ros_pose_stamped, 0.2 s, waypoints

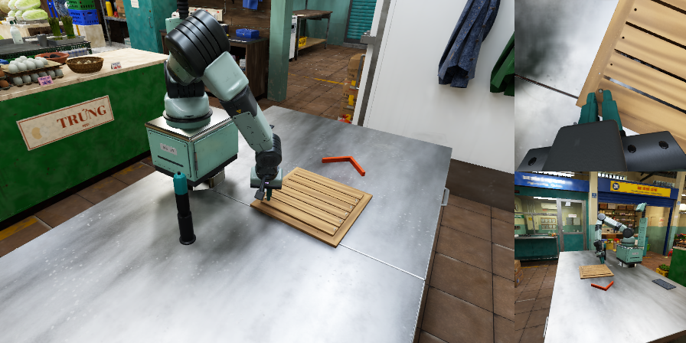R 309 -24 51, -19 30 -94, 87 50 -1, 11. Camera 711 -725 649, -45 72 -53, 84 54 2
pose: {position: {x: 0.3086, y: -0.0236, z: 0.0508}, orientation: {x: -0.495, y: -0.850, z: -0.084, w: 0.158}}
gripper: {position: 0.0109}

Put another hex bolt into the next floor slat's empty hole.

pose: {position: {x: 0.3101, y: -0.0136, z: 0.0679}, orientation: {x: -0.480, y: -0.864, z: -0.066, w: 0.137}}
gripper: {position: 0.0159}
